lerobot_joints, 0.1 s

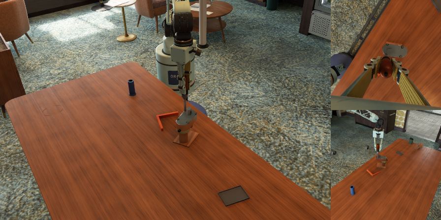R joints -1 33 87 0 60 -57, 853 19 281, 0 0 -100, 85 -52 1, 36. Torso joints 21. Base. Camera 2319 -60 1161, -82 -2 -57, 2 100 -6
{"j1.pos": -1.4, "j2.pos": 32.8, "j3.pos": 86.6, "j4.pos": -0.2, "j5.pos": 60.5, "j6.pos": -57.2, "grip.pos": 20, "t1.pos": 21.1, "forward.pos": 0.0, "left.pos": 0.0, "turn_left.pos": 0.0}

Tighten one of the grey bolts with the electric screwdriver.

{"j1.pos": -1.4, "j2.pos": 32.8, "j3.pos": 87.2, "j4.pos": -0.3, "j5.pos": 59.6, "j6.pos": -56.6, "grip.pos": 0, "t1.pos": 21.0, "forward.pos": 0.0, "left.pos": 0.0, "turn_left.pos": 0.0}
